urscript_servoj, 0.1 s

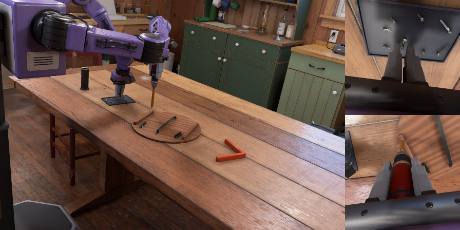R joints 82 29 100 81 -59 -117 -98, 567 -118 202, 0 0 -100, 15 -99 0, 31. L joints 112 -14 13 79 -20 -45 135, 535 121 29, 3 20 -98, -99 17 0, 10. Torso joints 765. Base. Camera -372 -1288 639, 62 68 -38, 76 -63 12
servoj([1.4302, 0.5027, 1.7401, 1.4208, -1.0281, -2.0356, -1.7167]) # right
rq_move(171) # right
servoj([1.9479, -0.2362, 0.2286, 1.3703, -0.3456, -0.7819, 2.3554]) # left
rq_move(228) # left
set_torso([0.765])
set_base([0.000, 0.000, 0.0000])

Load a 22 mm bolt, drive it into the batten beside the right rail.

servoj([1.4277, 0.5055, 1.7392, 1.4263, -1.0314, -2.0322, -1.7163]) # right
rq_move(255) # right
servoj([1.9490, -0.2364, 0.2285, 1.3721, -0.3460, -0.7804, 2.3558]) # left
set_base([0.000, 0.000, -0.0001])
